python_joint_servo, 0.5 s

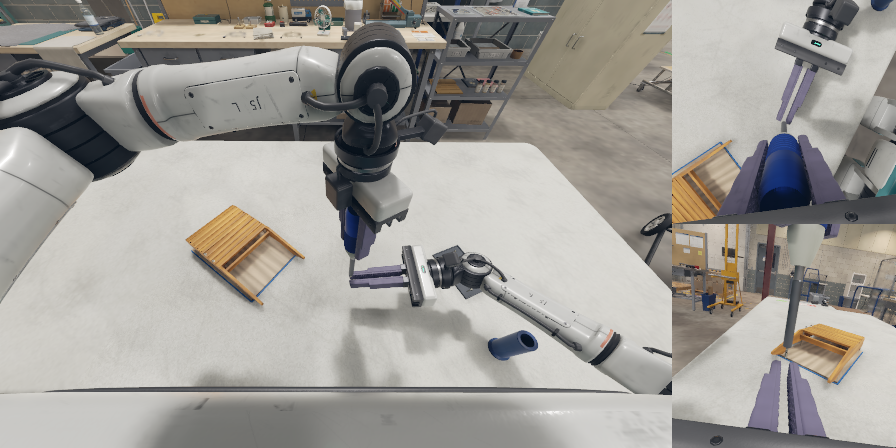R joints 16 46 -47 95 -48 53 -101, 365 -43 115, 0 98 -19, 100 0 0, 9. L joints 93 8 -81 101 -86 99 33, 364 -32 275, 0 0 -100, -87 -50 0, 37. Torso joints 405. Base. Head 0 52. Camera 145 0 607, 62 0 -79, 0 -100 0
right.servo_j([0.283, 0.801, -0.825, 1.651, -0.835, 0.924, -1.763])
right.gripper.move(0.009)
left.servo_j([1.620, 0.140, -1.416, 1.757, -1.495, 1.722, 0.575])
left.gripper.move(0.037)
torso.move(0.405)
base.move(0.000, 0.000, 0.000)
head.move(0.002, 0.907)

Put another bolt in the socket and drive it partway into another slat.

right.servo_j([0.289, 0.869, -0.813, 1.658, -0.808, 0.954, -1.699])
right.gripper.move(0.010)
left.servo_j([1.629, 0.200, -1.400, 1.789, -1.477, 1.737, 0.592])
left.gripper.move(0.000)
head.move(0.003, 0.909)
